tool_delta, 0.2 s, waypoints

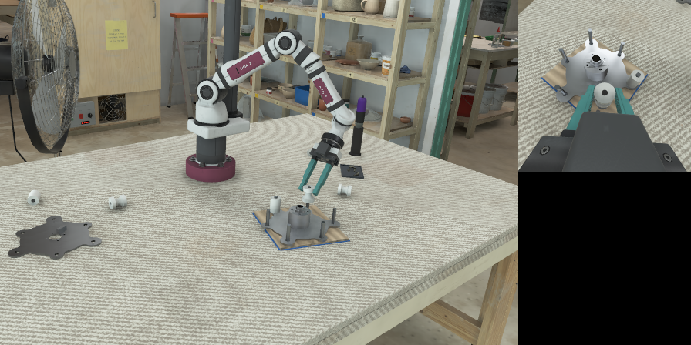R 177 575 1325, -41 71 -57, -81 0 58, 35. Camera 1419, 2 37 93, 100 -6 0

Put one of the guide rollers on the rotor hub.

R496500504500500500491
